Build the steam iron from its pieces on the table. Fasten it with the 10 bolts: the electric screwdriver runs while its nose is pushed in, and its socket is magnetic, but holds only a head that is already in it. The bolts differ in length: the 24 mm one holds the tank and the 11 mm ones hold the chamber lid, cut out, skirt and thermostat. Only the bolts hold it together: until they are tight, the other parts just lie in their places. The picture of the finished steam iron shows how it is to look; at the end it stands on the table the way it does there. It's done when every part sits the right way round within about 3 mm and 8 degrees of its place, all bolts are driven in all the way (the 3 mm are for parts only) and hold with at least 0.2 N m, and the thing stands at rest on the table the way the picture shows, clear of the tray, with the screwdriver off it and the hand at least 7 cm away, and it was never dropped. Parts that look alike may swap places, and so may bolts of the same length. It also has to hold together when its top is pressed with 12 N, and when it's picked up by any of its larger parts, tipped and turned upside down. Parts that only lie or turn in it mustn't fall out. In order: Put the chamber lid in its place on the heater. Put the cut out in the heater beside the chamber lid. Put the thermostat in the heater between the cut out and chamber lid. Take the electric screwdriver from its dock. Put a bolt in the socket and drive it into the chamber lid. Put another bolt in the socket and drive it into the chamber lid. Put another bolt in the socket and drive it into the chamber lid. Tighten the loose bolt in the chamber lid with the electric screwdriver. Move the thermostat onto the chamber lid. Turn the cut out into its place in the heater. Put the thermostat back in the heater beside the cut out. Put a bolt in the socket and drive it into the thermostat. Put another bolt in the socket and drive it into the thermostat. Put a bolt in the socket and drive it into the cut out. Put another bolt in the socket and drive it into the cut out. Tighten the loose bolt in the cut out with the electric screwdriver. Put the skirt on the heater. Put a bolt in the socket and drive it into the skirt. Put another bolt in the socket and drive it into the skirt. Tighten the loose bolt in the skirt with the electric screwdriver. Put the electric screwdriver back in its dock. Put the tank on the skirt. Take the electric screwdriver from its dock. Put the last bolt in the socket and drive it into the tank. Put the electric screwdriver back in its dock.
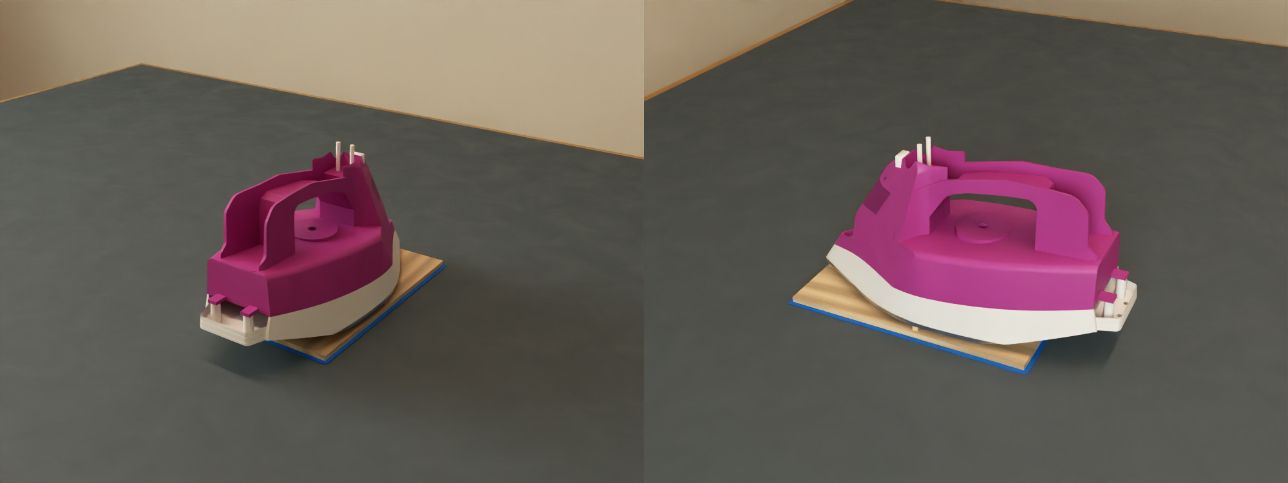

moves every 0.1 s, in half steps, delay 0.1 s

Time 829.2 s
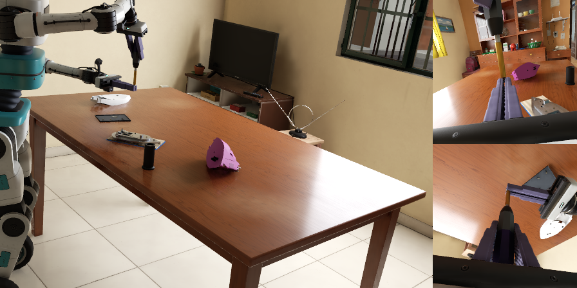C519 R429601811518589542409499542029e409553709 L429636807587501450450501413003e296625851

hold
hold
L500494500
L500490500500500498500
L500488500
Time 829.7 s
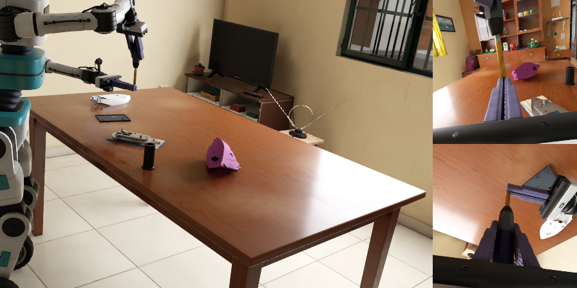C519 R429601811518589542409499542029e409553709 L429636808587501450450500413002e296624852

L500488500
hold
L498492500
hold
hold
L500494502
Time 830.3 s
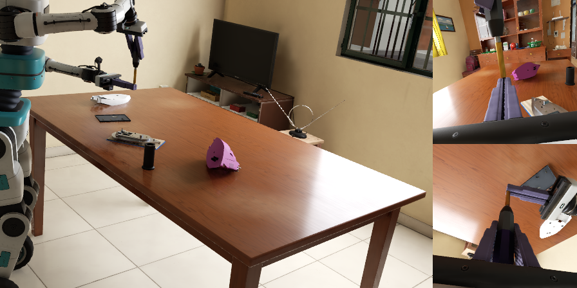C519 R428600811518589542409499542029e409553709 L429635808587502451451500413002e295623853

L498496502
L498502500
L498508496
L498506498e499504488
L498502500
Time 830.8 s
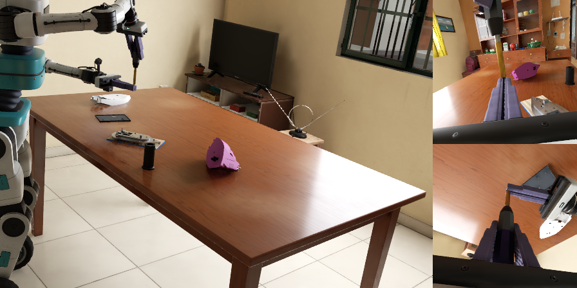C519 R428601811518589542409499542029e409553709 L428636808587501450450500413002e295624852

hold
hold
hold
hold
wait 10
L500506500
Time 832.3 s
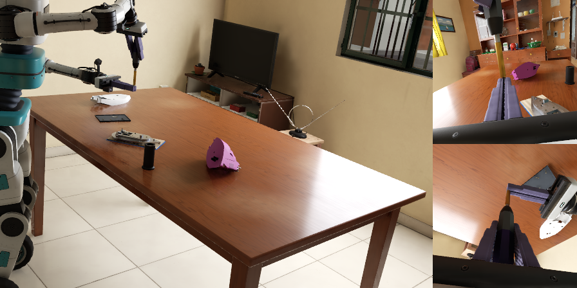C519 R428601811518589542409499542029e409553709 L428637808587501450450500413002e295624851

L498516500
L498524500
L498528500
L500520500
L500512500
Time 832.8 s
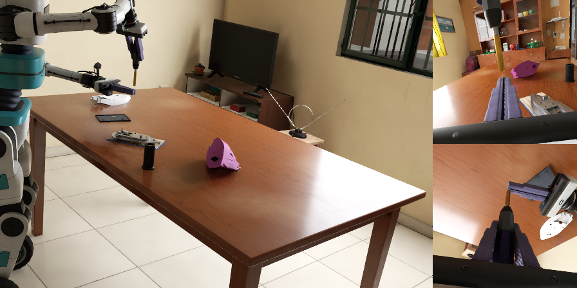C519 R429602811518589542409499542029e409553709 L428641808587500450450500413002e295626848

hold
hold
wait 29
L502494500500500500509
L504484498
L504480498
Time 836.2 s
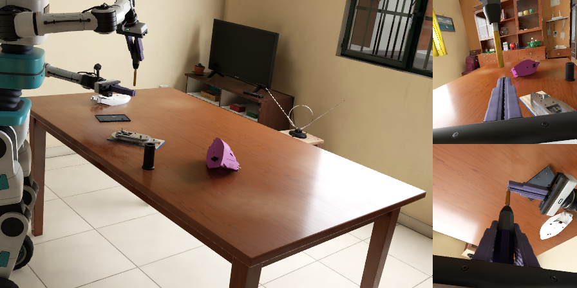C519 R429602811518589542409499542029e409553709 L428642808587500450450500413002e295627847

L502484500
L502486500500500500509
L502488500
L502490500500500500509
L500492500
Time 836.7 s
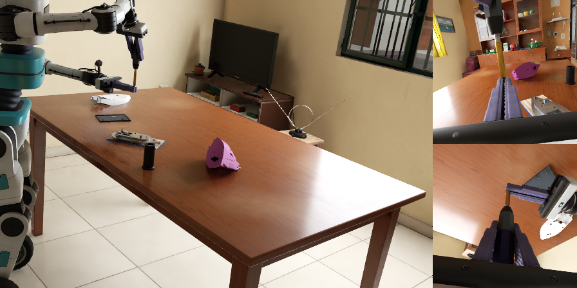C519 R429602811518589542409499542029e409553709 L429637807587501450450500413002e296625850

L500490500
L498490500
hold
hold
hold
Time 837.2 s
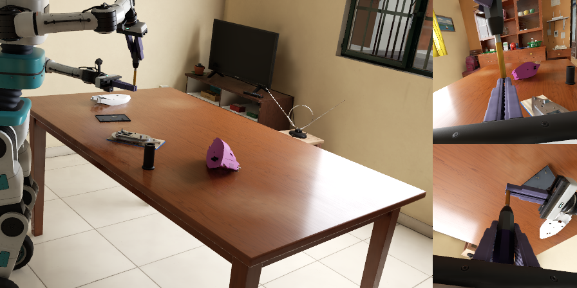C519 R428601811518589542409499542029e409553709 L429636808587501451450500413003e296624852

hold
hold
L498494500
hold
hold
L500496500
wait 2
L500496500498500498490
hold
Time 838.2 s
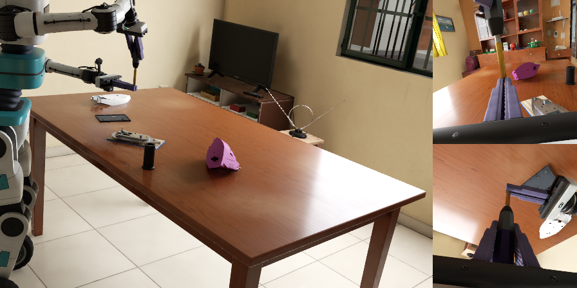C519 R428601811518589542409499542029e409553709 L429636808587501450450500413003e296624852

hold
L498492502
L498490502
L498488502
L500488500
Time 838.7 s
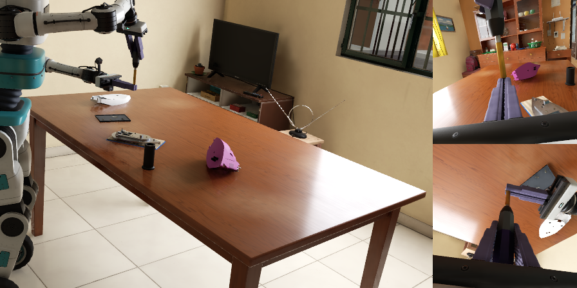C519 R428600812518589543409498542029e409553709 L429635808587501451451500413002e296623852

L500490500
L498492500
hold
L498494502
L498496502
L498500500
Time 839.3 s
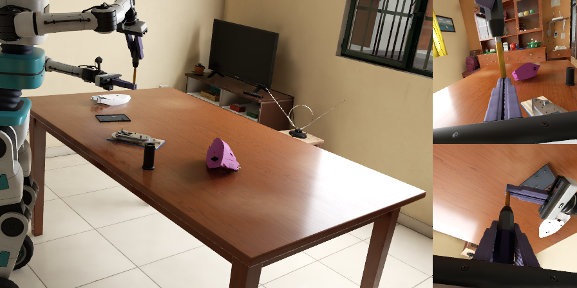C519 R428600812518589543409498541029e409553709 L429635808587501450450500413002e296623853

L498506498
L496508498
hold
hold
hold
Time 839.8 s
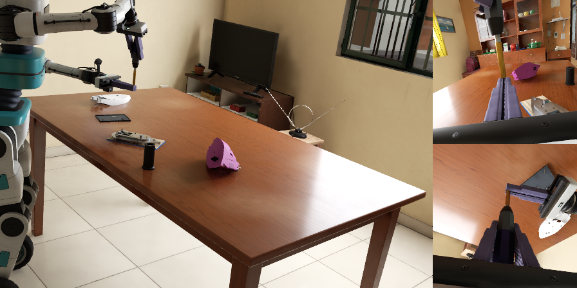C519 R428601812517589542409498542029e409553709 L428636808587501451451500413002e295624851

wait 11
L500500500
L500508500
L498518500
L498524500
L500528500
L500520500
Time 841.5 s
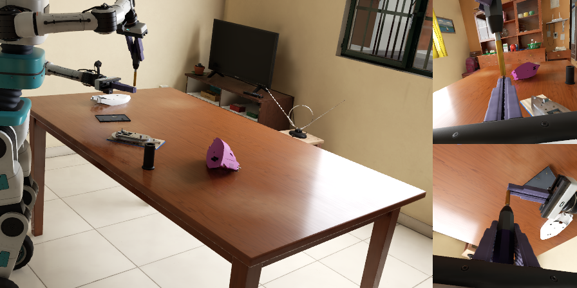C519 R429602811518589542409499542029e409553709 L428639808587500450450500413002e295626848

hold
hold
L500502498
hold
L500500500
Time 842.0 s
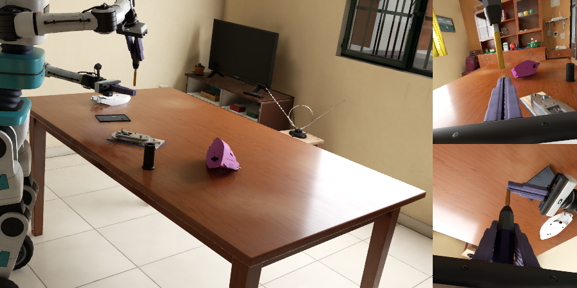C519 R429602811518589542409499542029e409553709 L428642808587500450450500413002e295627847

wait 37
L500498500500500500509
L502490498
L502482496
L502482498
L500486502
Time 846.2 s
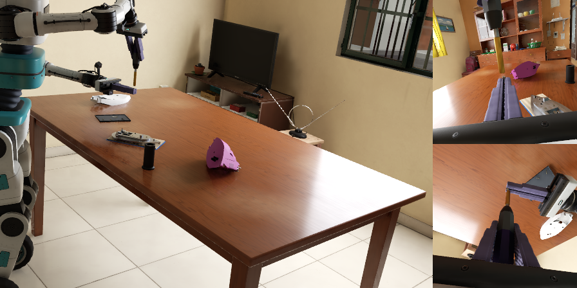C519 R429602811518589542409499542029e409553709 L429639807587500451451500413002e296626848

L500488502500500500509
L500492502500500500509
L500492500
L500490500500500500509
L500490500
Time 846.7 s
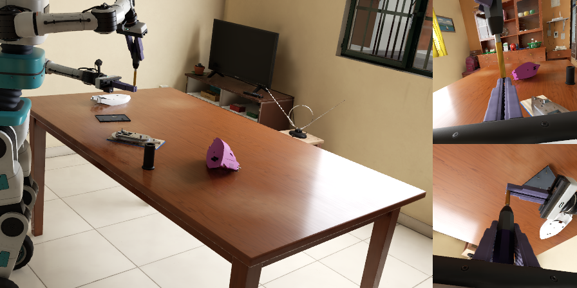C519 R429601811518589542409499542029e409553709 L429637808587501451451500413003e296625850

L500490500
hold
hold
hold
hold
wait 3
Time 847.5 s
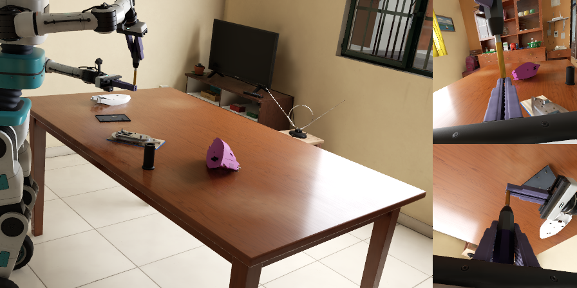C519 R429601811518589542409499542029e409553709 L429636808587501450450500413003e296624852

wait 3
L498496500500500498490
hold
hold
L500492502498500498500
L500488502
L500488502
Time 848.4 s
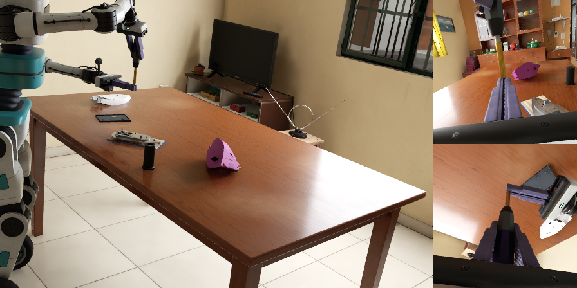C519 R428601812518589542409499542029e409553709 L429636808587501451451500413002e296624852

L500488500
L498490500
hold
L498492502
L498494502
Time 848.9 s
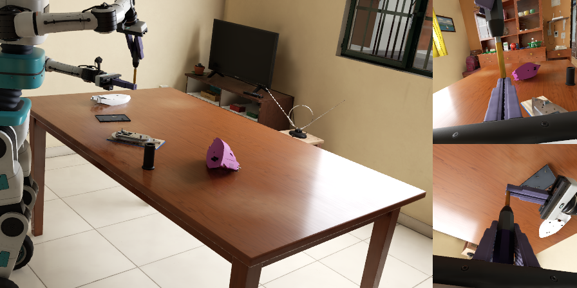C519 R428600812518589543409498542029e409553709 L429635808587502451451500413002e295623853

L496496502
L498500500
L498504498
L498508498
L498506498
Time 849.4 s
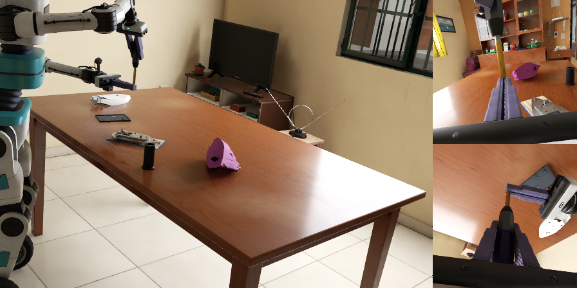C519 R428600812517589543409498542029e409553709 L428636808587501451451500413002e295624852

hold
hold
hold
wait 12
L498506500
L498516500
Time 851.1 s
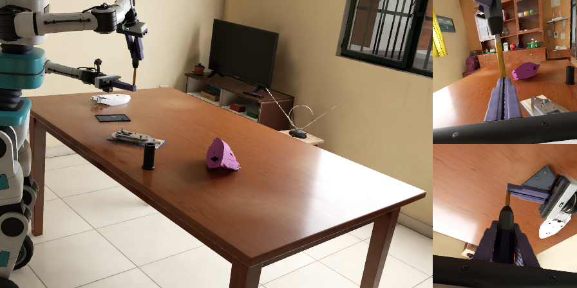C519 R428601812517589542409498542029e409553709 L428637808587501451451500413002e295624851

L498526502
L498528500
L500518500
L500510500
hold
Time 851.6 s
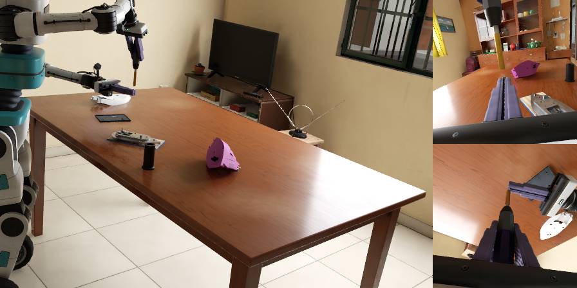C519 R429602811518589542409499542029e409553709 L428642808587500451451500413002e295627846

hold
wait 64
L500498500500500500509
L502490500
L504484498
L504484496500500500509
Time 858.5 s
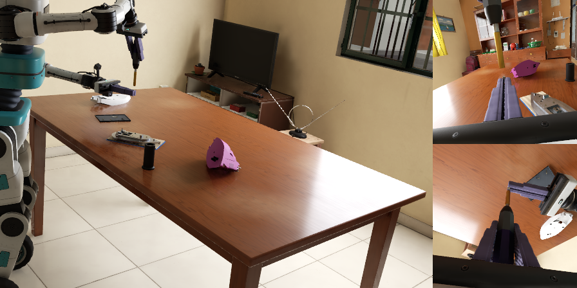C519 R429602811518589542409499542029e409553709 L428641808587500451451500413002e295627847

L502488498500500500509
L502492500500500500509
L500496500500500500509
L500498500
L500498500500500500509
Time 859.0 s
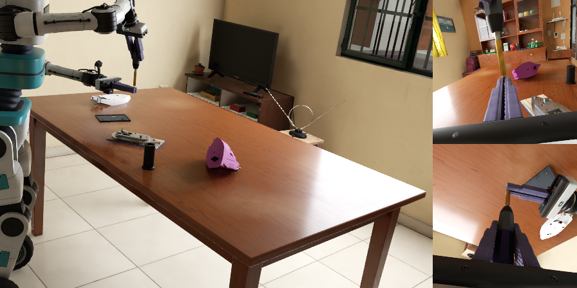C519 R429602811518589542409499542029e409553709 L429638808587500451451500413003e295626849

L500494500
L500492500
L500492500
L500492500
L500490500
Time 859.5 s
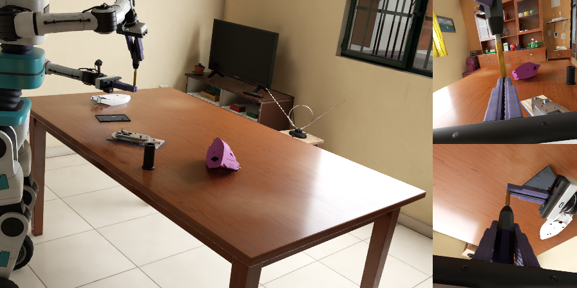C519 R429602811518589542409499542029e409553709 L429637808587501451451500413003e296625850

L500488500
hold
L500490500
L500492500500500498509
hold
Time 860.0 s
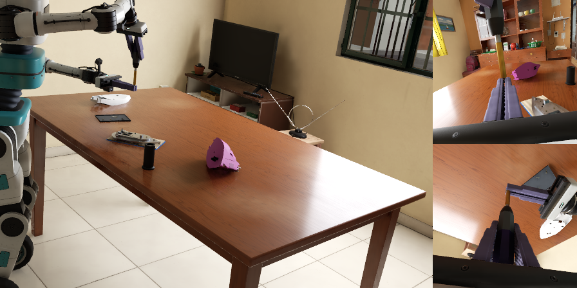C519 R429601811518589542409499542029e409553709 L429636808587501451451500413003e296624851

hold
L500496502498500498509
hold
hold
hold
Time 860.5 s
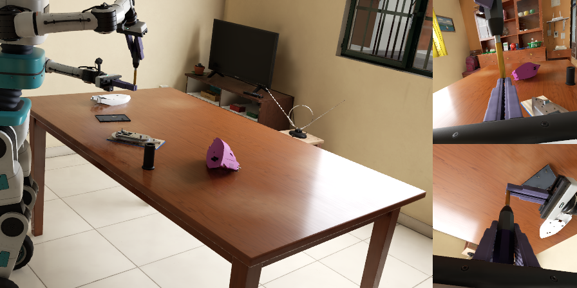C519 R429601812518589543409499542029e409553709 L429636808587501451451500413003e296624852

hold
hold
hold
hold
hold
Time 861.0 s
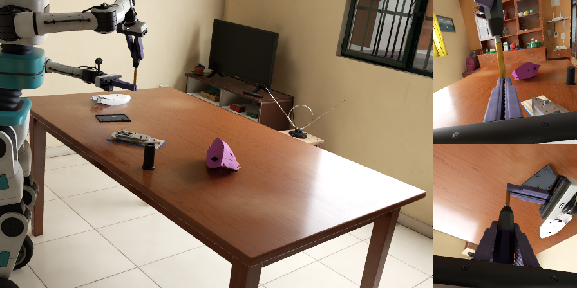C519 R429601812519589543409499542029e409553709 L429636808587501451451500413003e296624852

hold
hold
hold
hold
hold
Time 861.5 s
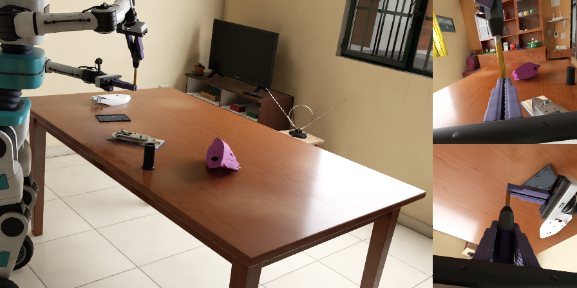C519 R429601812519589543409499542029e409553709 L429636808587501451451500413003e296624852

hold
hold
hold
hold
hold
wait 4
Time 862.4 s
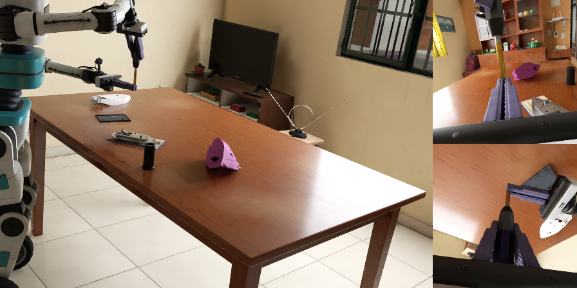C519 R429601812519589543409499542029e409553709 L429636808587501451451500413003e296624852

hold
hold
hold
hold
hold
hold
hold
hold
hold
hold
hold
hold
hold
hold
hold
hold
hold
hold
hold
hold
hold
hold
hold
hold
hold
hold
hold
hold
hold
hold
hold
hold
hold
hold
hold
L498496500
hold
hold
hold
hold
L498496500
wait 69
L498496500498500498490
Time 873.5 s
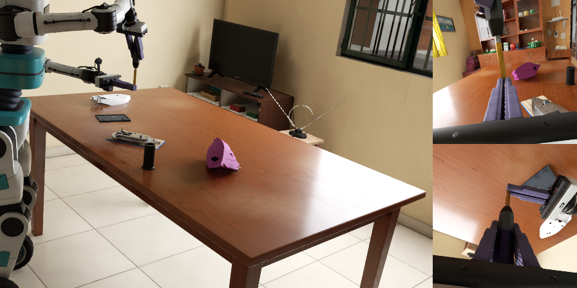C519 R428601812518589542409499542029e409553709 L428636808587501451451500413003e295624852

hold
hold
L500494500
L502490502
L502488502
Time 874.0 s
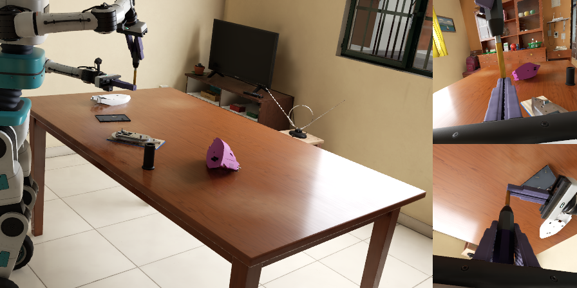C519 R429601812518589542409499542029e409553709 L428636808587501451451500413002e295624851

L500490502500500498500
hold
hold
hold
hold
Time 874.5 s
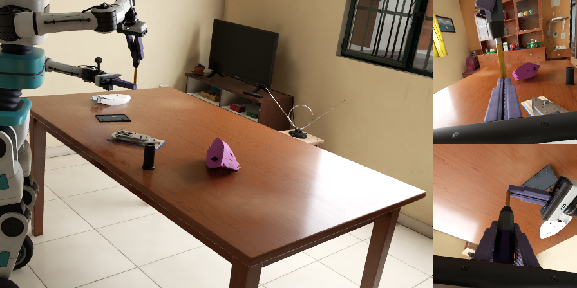C519 R429600811519589542409499542029e409553709 L428635808587501450450500413002e295623852

L498496500
hold
L498500500
L498508498
L498510498
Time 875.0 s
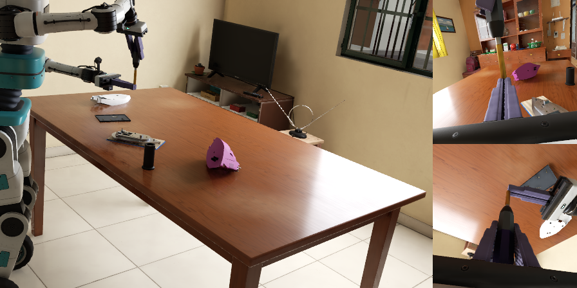C519 R429601811518589542409499542029e409553709 L428635808587501451451500413001e295623852

hold
L500502500
hold
hold
hold
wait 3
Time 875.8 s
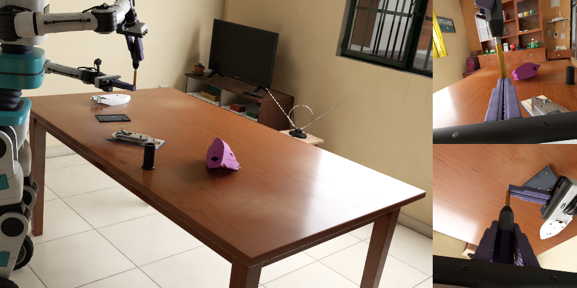C519 R429602811518589542409499542029e409553709 L428636808587501451451500413001e295624850

hold
hold
hold
hold
hold
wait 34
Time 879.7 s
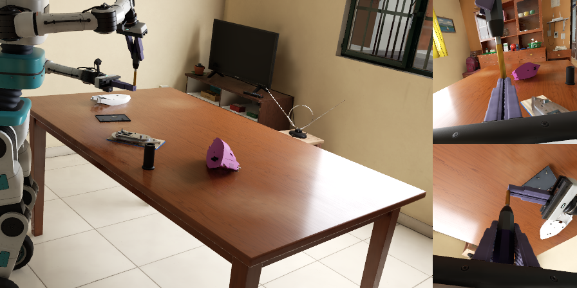C519 R429602811518589542409499542029e409553709 L428636808587500451451500413002e295624850

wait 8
L500498500500500500514
L500500500500500500509
hold
hold
hold
hold
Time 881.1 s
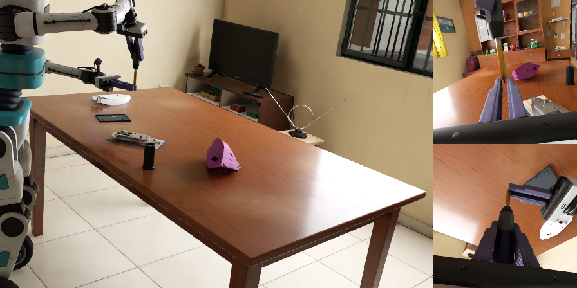C519 R429602811518589542409499542029e409553709 L428636808587500451451500413011e295624850

hold
hold
hold
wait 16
R500496500 L498500502
R500492500 L492502503
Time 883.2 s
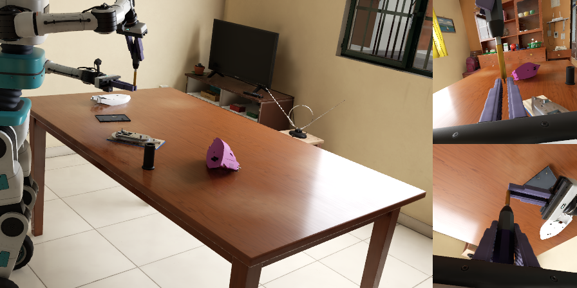C519 R429602811518589542409499542029e409553709 L428636808587501451451500413011e295624850

R500486500 L485504507e486494505
R498482500 L479506510498498502500
R498482498 L477508516495494508500
R499488492502500500500 L478508520490488517500
R500500480506502501500 L482506523486480527500
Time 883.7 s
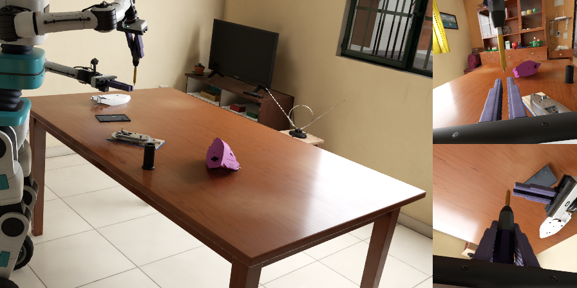C519 R428598811518589542409499542029e409552710 L423638811588503453454496412011e290623851

R499518466508502501500 L488506523481474532500
R498532454510502501500 L492506523477468536500
R497540444512502503500 L492506523475464536500
R495544437510502503500 L492506525473460534500
R494550435506502503500 L492508525471456532500
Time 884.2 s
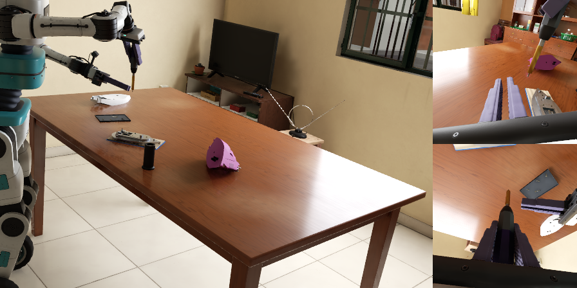C519 R428606800519585550410494543029e413557694 L420640818594525477486467407011e290607865

R491558439 L490510527469454531500
R489564443498500500500 L487510529465450529500e516536479
R489568445494498499500 L488512527462448525503
R487574447490496499500 L486514523460446521500
R486576451486496501500 L488516523460446519500
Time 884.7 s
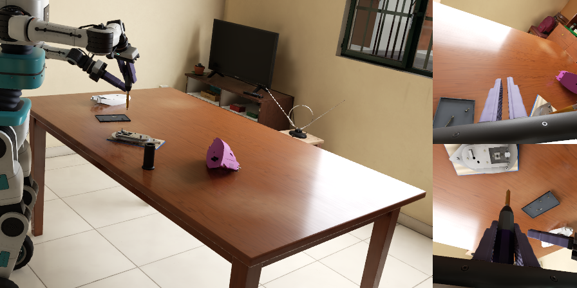C519 R425623784519585549410495543029e413567677 L417642825588548506537441428011e295612863

R483570460486498501500 L490518523458446516500
R486558471490498499500 L492520521457448512503
R492548481494498499500 L492524519455450510496
R497534492496500500500 L492526517453452510500
R498520498 L495528516453454510500
